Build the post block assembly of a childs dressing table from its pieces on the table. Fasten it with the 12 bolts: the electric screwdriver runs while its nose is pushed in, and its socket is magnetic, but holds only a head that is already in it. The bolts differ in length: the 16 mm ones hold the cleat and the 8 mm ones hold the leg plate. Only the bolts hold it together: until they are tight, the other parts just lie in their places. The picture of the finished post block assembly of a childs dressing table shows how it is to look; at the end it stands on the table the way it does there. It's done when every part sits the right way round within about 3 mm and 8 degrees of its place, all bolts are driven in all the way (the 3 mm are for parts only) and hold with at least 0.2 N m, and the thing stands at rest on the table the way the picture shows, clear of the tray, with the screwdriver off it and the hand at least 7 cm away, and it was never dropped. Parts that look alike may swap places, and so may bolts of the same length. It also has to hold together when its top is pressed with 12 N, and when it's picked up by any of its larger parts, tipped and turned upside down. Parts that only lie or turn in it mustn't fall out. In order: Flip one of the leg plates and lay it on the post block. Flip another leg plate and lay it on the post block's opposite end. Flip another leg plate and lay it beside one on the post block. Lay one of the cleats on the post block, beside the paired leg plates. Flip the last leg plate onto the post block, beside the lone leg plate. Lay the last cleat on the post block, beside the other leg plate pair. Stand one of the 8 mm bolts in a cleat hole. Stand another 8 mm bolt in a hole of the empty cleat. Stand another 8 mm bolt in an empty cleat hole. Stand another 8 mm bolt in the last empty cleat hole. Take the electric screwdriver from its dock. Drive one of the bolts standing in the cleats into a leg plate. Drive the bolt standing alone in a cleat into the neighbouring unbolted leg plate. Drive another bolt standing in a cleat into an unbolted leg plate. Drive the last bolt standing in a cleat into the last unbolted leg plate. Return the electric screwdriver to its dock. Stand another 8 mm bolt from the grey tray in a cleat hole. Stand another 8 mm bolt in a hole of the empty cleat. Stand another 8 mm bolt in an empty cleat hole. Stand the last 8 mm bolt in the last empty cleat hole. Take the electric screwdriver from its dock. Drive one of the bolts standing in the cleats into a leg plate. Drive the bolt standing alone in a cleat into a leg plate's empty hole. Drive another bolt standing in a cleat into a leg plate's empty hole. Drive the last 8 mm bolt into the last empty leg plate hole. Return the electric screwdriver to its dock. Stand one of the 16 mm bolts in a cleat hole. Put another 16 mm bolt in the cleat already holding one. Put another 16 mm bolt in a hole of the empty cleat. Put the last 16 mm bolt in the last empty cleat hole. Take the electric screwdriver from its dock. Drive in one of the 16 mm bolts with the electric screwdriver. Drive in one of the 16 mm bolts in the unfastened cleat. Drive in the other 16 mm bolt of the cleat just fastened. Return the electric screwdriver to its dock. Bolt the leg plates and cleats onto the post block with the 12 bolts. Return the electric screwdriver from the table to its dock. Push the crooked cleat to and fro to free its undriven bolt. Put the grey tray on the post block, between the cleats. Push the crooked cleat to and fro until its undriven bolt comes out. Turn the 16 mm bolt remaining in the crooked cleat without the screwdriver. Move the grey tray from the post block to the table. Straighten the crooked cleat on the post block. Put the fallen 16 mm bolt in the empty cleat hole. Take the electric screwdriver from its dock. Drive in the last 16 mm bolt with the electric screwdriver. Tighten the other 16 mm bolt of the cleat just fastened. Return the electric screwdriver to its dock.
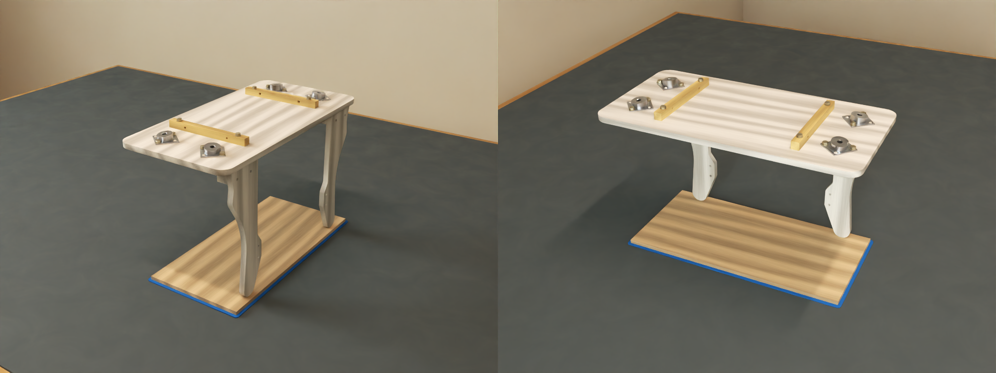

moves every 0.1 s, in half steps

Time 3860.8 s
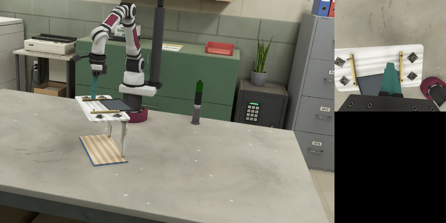C519 R433613608493600501471497596000

R521500405501472494500
R521498405501472494500
R521498405499472496500
R521500405498474494500
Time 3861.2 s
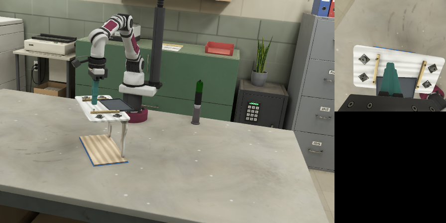C519 R437612591496600502454497589000

R523500403498474494500
R518500424499480496500
R511502462498490497500
R503506488
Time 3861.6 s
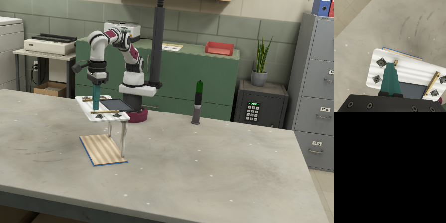C519 R442612576499600502442498581000

R499512496
R500518497
R502518499
R502512499
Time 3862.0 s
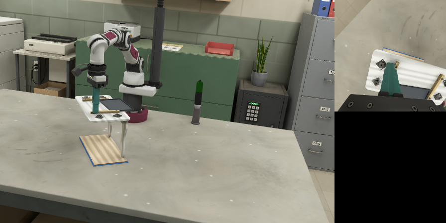C519 R442616576499600501442499581000

R502510499
R502506499
hold
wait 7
R500502500
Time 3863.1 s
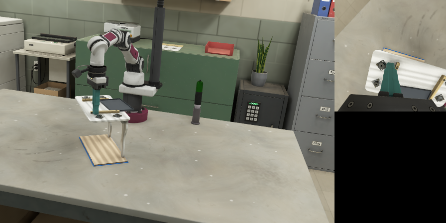C519 R442617576499600501442499582000

hold
R500502500
hold
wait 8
R500502500500500500528
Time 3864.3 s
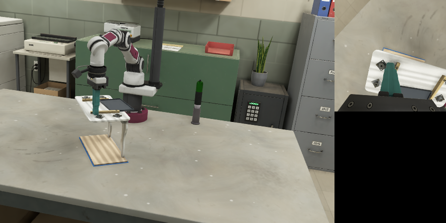C519 R442617576499600501442499581000

R500500500
hold
R500500503
R498500504
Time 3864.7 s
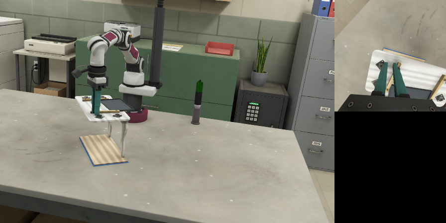C519 R442617576499600501443499582014

R498500504
R498500504
R498500504
hold
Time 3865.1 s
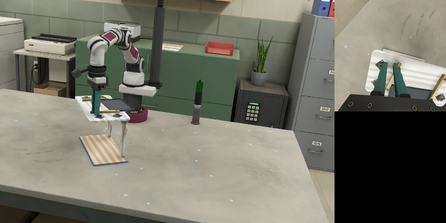C519 R442617576499600500444499583016

R498500504
hold
hold
hold
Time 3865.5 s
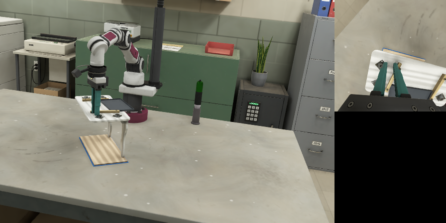C519 R442617576499600500444499583016

hold
hold
hold
hold
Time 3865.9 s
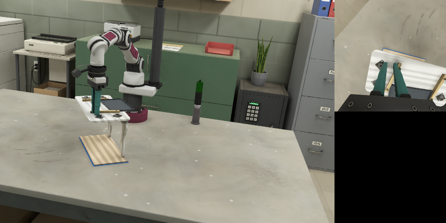C519 R442617576499600500444499583016

hold
hold
hold
hold
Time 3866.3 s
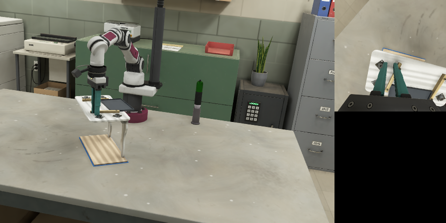C519 R442617576499600500444499583017

hold
hold
hold
hold
hold
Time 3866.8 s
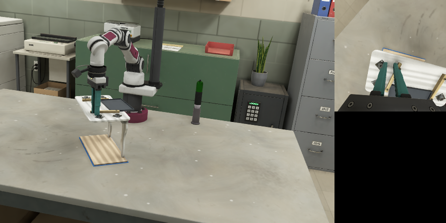C519 R442617576499600500444499583017

hold
hold
hold
hold
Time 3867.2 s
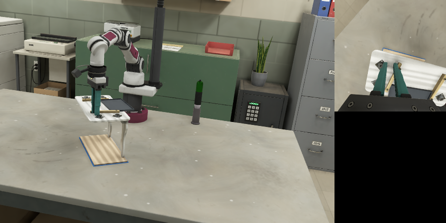C519 R442617576499600500444499583017

hold
hold
hold
hold
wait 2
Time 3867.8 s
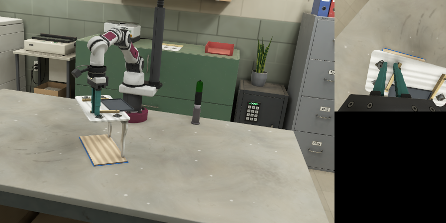C519 R442617576499600500444499583017

hold
hold
hold
hold
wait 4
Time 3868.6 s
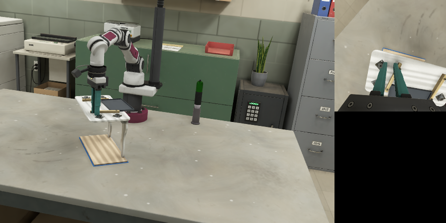C519 R442617576499600500444499583017

hold
hold
hold
hold
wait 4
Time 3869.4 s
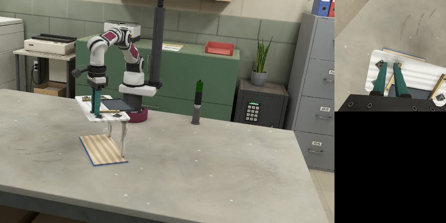C519 R442617576499600500444499583017

hold
hold
hold
hold
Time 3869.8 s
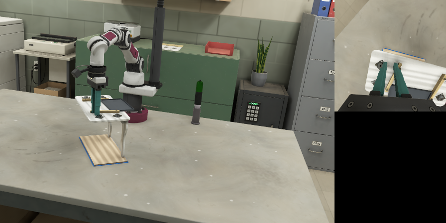C519 R442617576500600500444499583018

hold
hold
hold
hold
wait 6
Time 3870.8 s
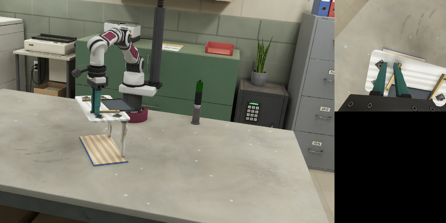C519 R442617576500600500444499583018

hold
hold
hold
hold
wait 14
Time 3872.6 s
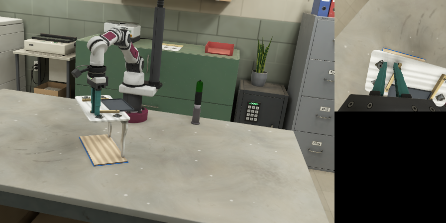C519 R442617576500600500444499583018

hold
hold
hold
hold
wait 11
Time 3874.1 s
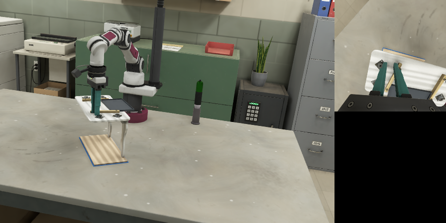C519 R442617576500600500444500583018

hold
hold
hold
hold
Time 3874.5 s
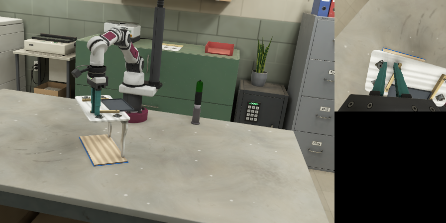C519 R442617576500600500444500583018

hold
hold
hold
hold
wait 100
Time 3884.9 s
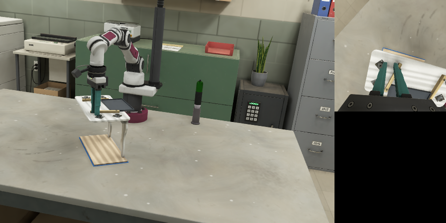C519 R442617576500600500443500582018

hold
hold
hold
hold
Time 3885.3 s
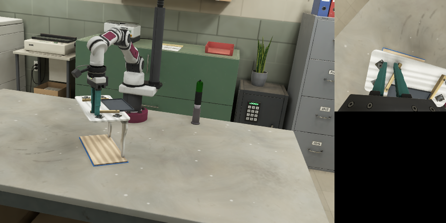C519 R442617576500600500443500582018

hold
hold
hold
hold
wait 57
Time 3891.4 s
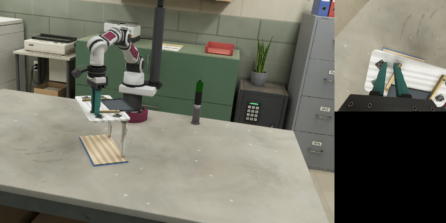C519 R441617576500600500442500582018

hold
hold
hold
hold
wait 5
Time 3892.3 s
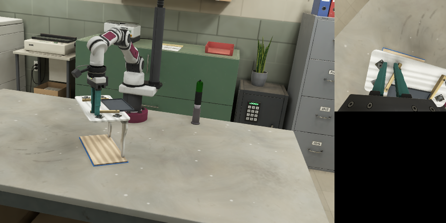C519 R441617576500600500442500582018

hold
hold
hold
hold
hold
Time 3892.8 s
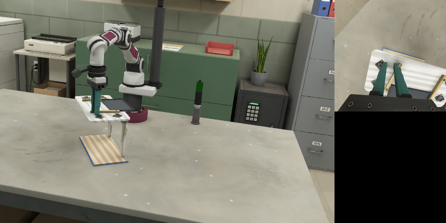C519 R441617576500600500442500582018

hold
hold
hold
hold
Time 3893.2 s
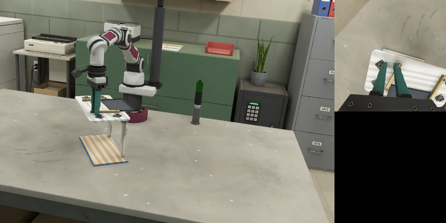C519 R441617576500600500442500582018

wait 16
R498500501501500502491
hold
hold
hold
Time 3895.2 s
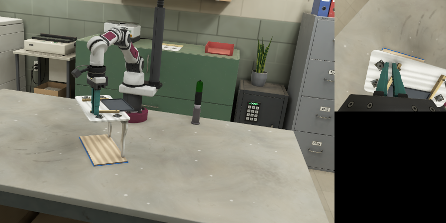C519 R441617577499600501443499582009

R501498502
R501490502
R500482500
R500478500
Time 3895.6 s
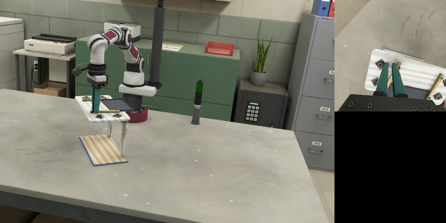C519 R441616577499600501442499582009

R502482499500506500500
R502490499500522500500
R502498499500532500500
R508500494500524500500
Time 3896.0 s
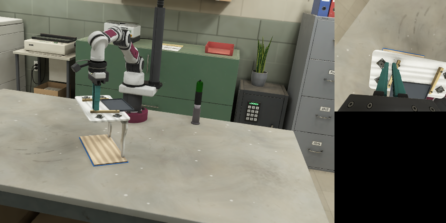C519 R442613576499600501454499589009

R514498492500510500540
R510498493500502500540
R503500498502500499540
R500500500500498500540
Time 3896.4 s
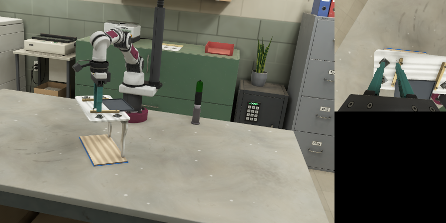C519 R443612575499600501458499591038

R500500500500498500540
R500500500500500500528
hold
hold
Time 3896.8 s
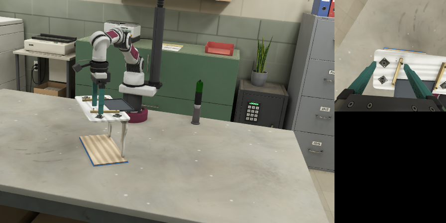C519 R443612575499600501457499590080

R500504500
R500512500
R500520500
R500520500
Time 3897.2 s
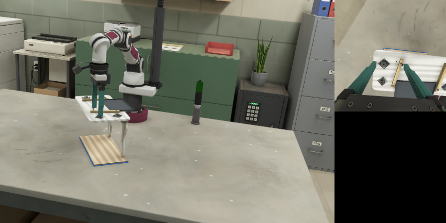C519 R443615575499600501457499590080

R499518498
R499512498
R500508500
hold
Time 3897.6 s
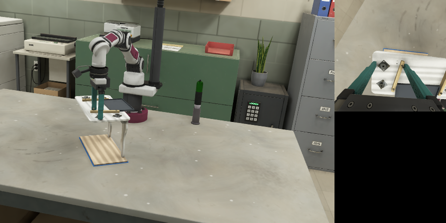C519 R443618575499600501457499590080

hold
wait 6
R502500499500500500492
hold
R500500500
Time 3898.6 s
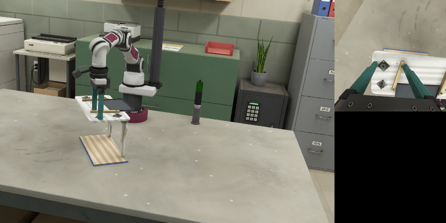C519 R443618575499600501458498591076

hold
R502500499500500500481
hold
hold
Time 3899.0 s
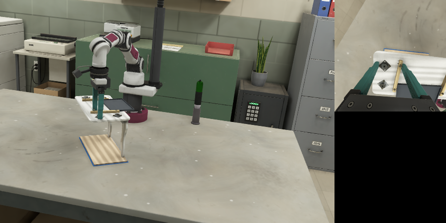C519 R444618575499600500458499591065

R498502501
R500502500
hold
R499500498500498500500
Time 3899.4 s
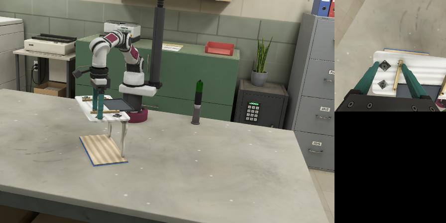C519 R444618574499600501458499591065

hold
hold
hold
hold
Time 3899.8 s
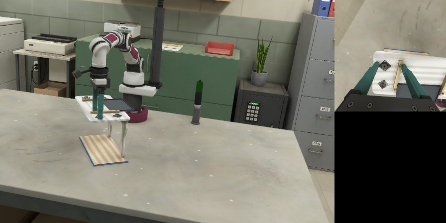C519 R444618574499600501458499591065

hold
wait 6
R500500497500498500515
hold
hold
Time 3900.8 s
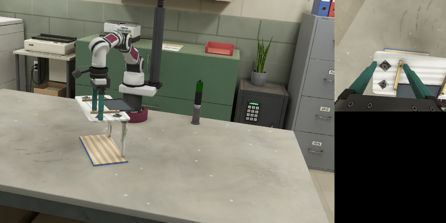C519 R444618574500600501457499591080

R500502500
hold
R501498502
R509496506
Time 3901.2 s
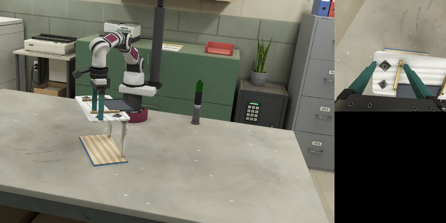C519 R444618574500600501457499590080

R527496513
R542498519
R548498521
R547500523
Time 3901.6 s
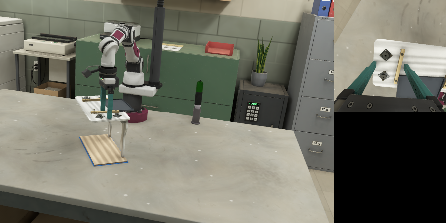C519 R451617578499600500457499590080

R539502519
R531502512
R520500507
R515500506
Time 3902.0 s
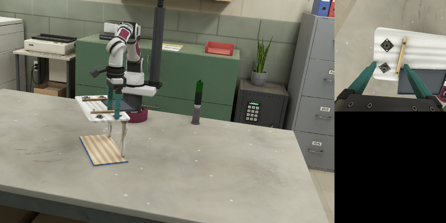C519 R458617581499600500457499590080

hold
hold
R497498500
R496496498
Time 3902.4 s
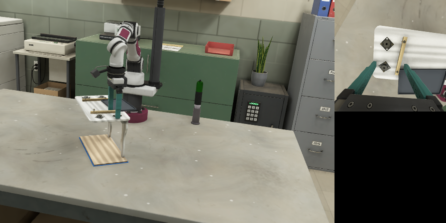C519 R458617581499600501457499590080

hold
hold
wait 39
R500494500
R500486500
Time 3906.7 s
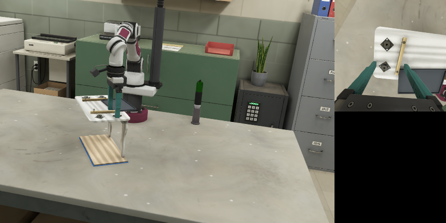C519 R458616581500600501457499590080

R499480498
R499478498
R500484500500528500500
R500492500500572500500
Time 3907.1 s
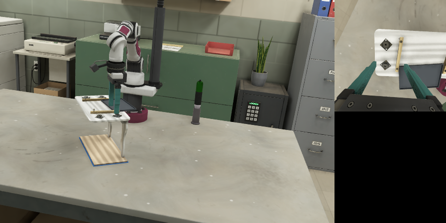C519 R458612581500600501470499595080

R501498502500602500500
R501500502500612500500
R500500500500612500500
R500500500502612499500
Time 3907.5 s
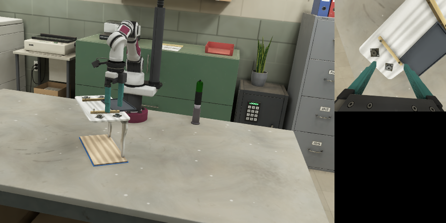C519 R458612581500600500539500592080

R500502500502612499500
R500502500500612500500
R484500522501588502500
R460500557500550503500
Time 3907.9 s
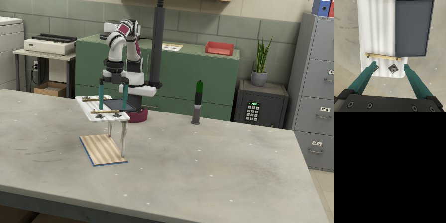C519 R456613584500600500593500537080

R444498579499526506500
R439498585499518506500
R437496586500516507500
R440498587502514506500
